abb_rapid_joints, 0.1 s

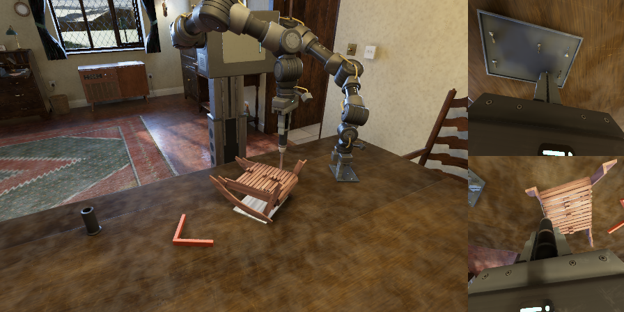R joints 105 0 -121 85 -60 18 -35, 546 -41 295, 1 0 -100, 50 -87 0, 31. L joints 62 26 -98 60 -59 -12 6, 541 279 15, 0 0 -100, 89 -46 0, 2. Torso joints 869. Base. Camera 1287 -552 657, -81 34 -47, 40 92 -2
T_ROB_R: MoveAbsJ [105.3,0.2,-121.5,84.7,-59.6,17.7,-34.8], vmax, fine, tool0;
T_ROB_R: g_MoveTo 30.7;
T_ROB_L: MoveAbsJ [61.6,25.7,-98.4,60.0,-59.1,-11.9,5.7], vmax, fine, tool0;
T_ROB_L: g_MoveTo 1.7;
Set_torso [869.0];
Set_base [0.0,0.0,0.0];

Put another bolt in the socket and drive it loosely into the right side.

T_ROB_R: MoveAbsJ [105.0,0.0,-121.6,84.4,-59.6,17.9,-34.9], vmax, fine, tool0;
T_ROB_R: g_MoveTo 0.0;
T_ROB_L: MoveAbsJ [61.7,25.7,-98.3,60.1,-59.3,-11.8,5.8], vmax, fine, tool0;
T_ROB_L: g_MoveTo 0.0;
